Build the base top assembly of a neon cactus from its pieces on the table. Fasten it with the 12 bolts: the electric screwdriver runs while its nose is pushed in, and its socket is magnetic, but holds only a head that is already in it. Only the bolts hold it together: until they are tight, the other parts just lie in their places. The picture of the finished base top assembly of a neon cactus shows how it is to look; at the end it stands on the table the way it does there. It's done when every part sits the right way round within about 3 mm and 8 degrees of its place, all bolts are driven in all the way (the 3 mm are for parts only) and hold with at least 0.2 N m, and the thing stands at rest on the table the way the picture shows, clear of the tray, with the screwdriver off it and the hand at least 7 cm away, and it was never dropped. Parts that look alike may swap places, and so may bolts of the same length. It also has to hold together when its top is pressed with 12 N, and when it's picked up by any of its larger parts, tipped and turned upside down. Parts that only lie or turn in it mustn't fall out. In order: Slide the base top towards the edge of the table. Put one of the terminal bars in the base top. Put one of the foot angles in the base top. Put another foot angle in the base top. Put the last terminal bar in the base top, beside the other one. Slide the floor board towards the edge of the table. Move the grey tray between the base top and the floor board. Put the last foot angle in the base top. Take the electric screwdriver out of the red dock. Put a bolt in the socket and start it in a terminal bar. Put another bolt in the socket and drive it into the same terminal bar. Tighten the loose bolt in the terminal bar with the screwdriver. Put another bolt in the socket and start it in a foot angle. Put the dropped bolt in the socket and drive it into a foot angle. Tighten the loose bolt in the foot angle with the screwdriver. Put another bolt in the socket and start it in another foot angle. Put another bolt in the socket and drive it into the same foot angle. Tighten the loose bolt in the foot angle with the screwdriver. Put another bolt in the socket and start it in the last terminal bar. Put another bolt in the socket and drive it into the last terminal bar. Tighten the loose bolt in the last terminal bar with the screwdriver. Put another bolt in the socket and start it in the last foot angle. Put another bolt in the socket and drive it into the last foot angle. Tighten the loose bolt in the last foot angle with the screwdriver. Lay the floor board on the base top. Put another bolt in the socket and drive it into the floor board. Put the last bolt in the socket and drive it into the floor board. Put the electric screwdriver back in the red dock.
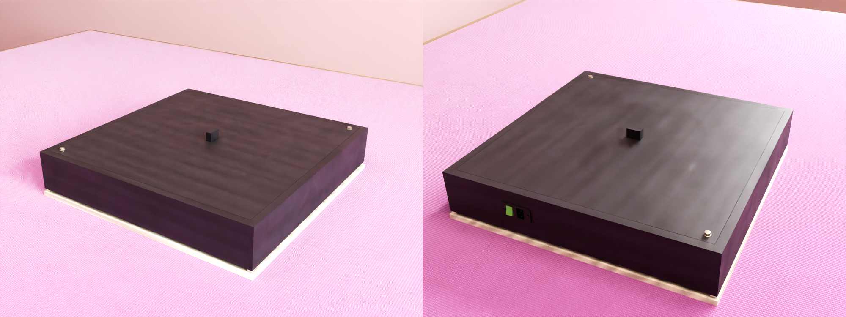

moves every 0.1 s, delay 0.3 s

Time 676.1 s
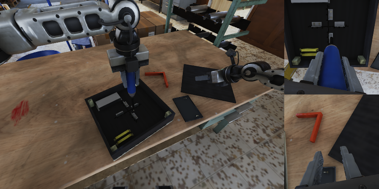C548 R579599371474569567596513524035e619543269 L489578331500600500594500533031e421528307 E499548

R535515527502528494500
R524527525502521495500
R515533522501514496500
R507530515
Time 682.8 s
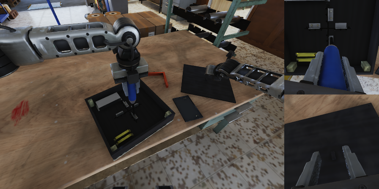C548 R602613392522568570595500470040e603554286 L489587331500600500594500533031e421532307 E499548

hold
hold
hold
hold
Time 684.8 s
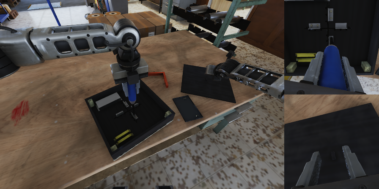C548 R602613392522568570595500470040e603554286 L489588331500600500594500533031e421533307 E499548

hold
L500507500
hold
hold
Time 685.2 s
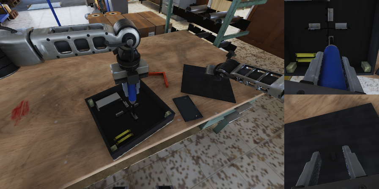C548 R602613392522568570595500470040e603554286 L489588331500600500594500533031e421533307 E499548

hold
hold
hold
hold
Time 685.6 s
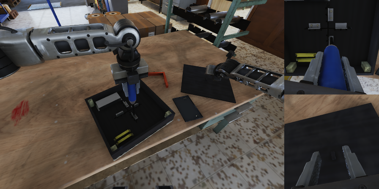C548 R602613392522568570595500470040e604554286 L489588331500600500594500534031e421533308 E499548

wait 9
L500505500
L500502500
L500496500
L500492500
L501491498
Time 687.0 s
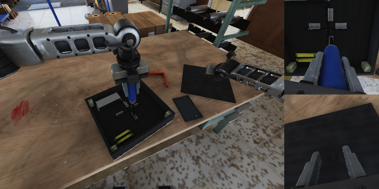C548 R602613391522568570595500470040e604554286 L489588331500600500594500533031e421533307 E499548

L503488494
L506494491
L508500490
L506503492
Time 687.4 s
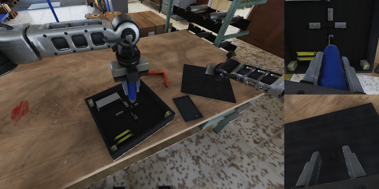C548 R602613391522568570595500470040e604554286 L490584330500600500594500533031e421531307 E499548

L502503496
L500502499
L500501500
hold
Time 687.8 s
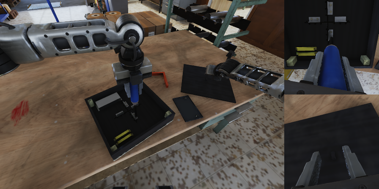C548 R602613391522568570595500470040e604554286 L492585327500600500594500533031e422531308 E499548

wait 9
L500501500
L500504500
L500506500
L500507500
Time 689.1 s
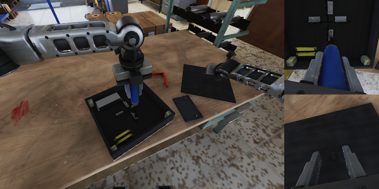C548 R602613391522568570595500470040e604554286 L492586327500600500594500533031e422532308 E499548

L500506500
hold
hold
hold
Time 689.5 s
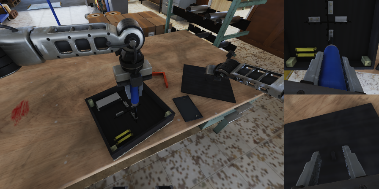C548 R602613391522568570595500470040e604554286 L492587327500600500594500533031e422532308 E499548

hold
L500504500
L500505500
hold
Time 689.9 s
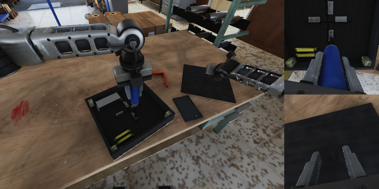C548 R602613391522568570595500470040e604554286 L492587327500600500594500533031e422532308 E499548

L500505500
hold
hold
L500505500
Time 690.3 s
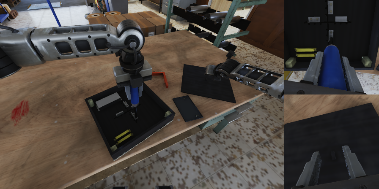C548 R602613392522568570595500470040e604554286 L492587327500600500594500533031e422533308 E499548

hold
hold
L500505501
hold
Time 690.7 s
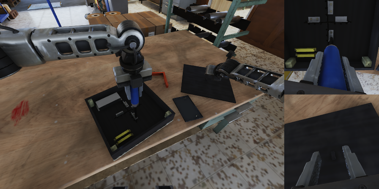C548 R602613392522568570595500470040e604554286 L492588327500600500594500533031e422533308 E499548

L501505500
L501505500
L500506500
hold
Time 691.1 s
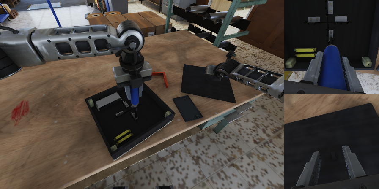C548 R602613392522568570595500470040e604554286 L492588327500600500594500533031e423533308 E499548

hold
hold
hold
hold
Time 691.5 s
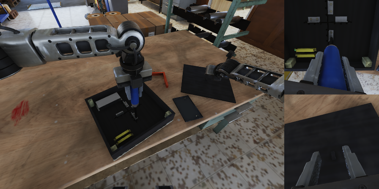C548 R602613392522568570595500470040e604554286 L492588327500600500594500533031e423533308 E499548

hold
L500506500
hold
hold
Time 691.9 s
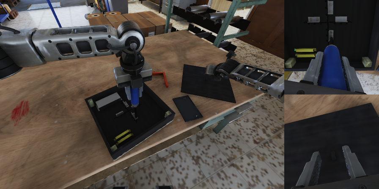C548 R602613392522568570595500470040e604554286 L492588327500600500594500533031e423533308 E499548

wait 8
L500504500
L500502500
L500496500
L500490500
L500480500
L501468499
L501463499
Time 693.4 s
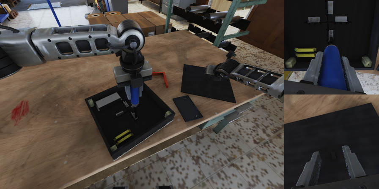C548 R602613391522568570595500470040e604554286 L492587327500600500594500533031e422532308 E499548

L500460500
L499465500
L498475500
L499487500
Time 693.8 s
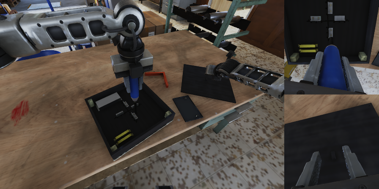C548 R602613391522568570595500470040e604554286 L492574327500600500594500533031e423525307 E499548

hold
L500499500
hold
hold
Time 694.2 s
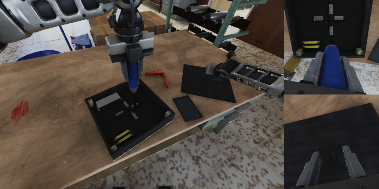C548 R602613391522568570595500470040e604554286 L492565327500600500594500533031e423522307 E499548

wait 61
L498498499
L494495499
L486491499
L474490499
L462491498
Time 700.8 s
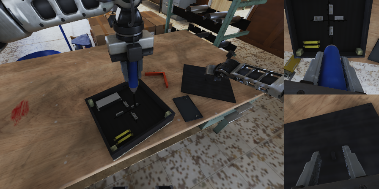C548 R602613391522568570595500470040e603554286 L491564327500600500594500533031e422521307 E499548

L454492497
L451493497e461498479
L452493497e462492475
Re500496501 L452493497
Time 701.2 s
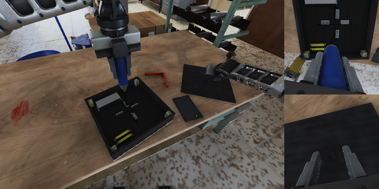C548 R602613391522568570595500470040e604554286 L479561326501600500594499533031e409521302 E499548

L453493498
L453494499
L453495497
L452495495
